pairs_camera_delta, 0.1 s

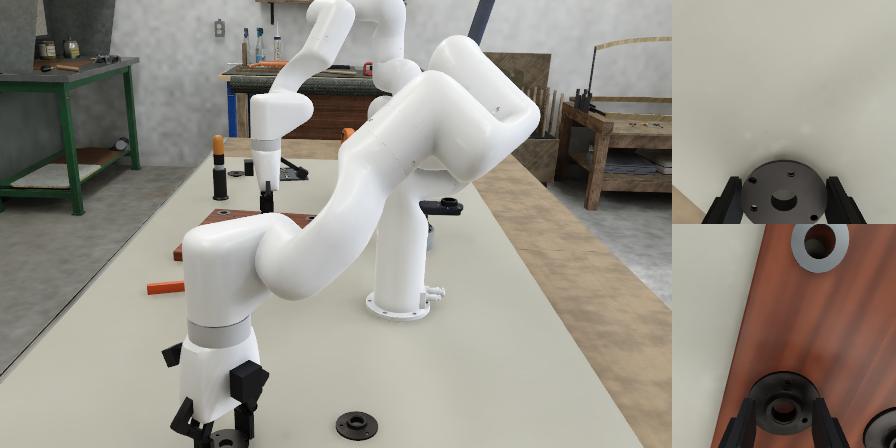R -180 -51 1597, -3 94 35, 18 35 -92, 42. L -144 272 794, -2 94 34, 63 -25 74, 59. Camera 565, 2 -94 -34

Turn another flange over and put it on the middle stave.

R: position x=-3 y=-31 z=-13 rotation rx=-0.9 ry=-0.7 rz=+0.4 | L: position x=+1 y=-31 z=-12 rotation rx=+0.1 ry=+0.0 rz=+0.0 grip=-9
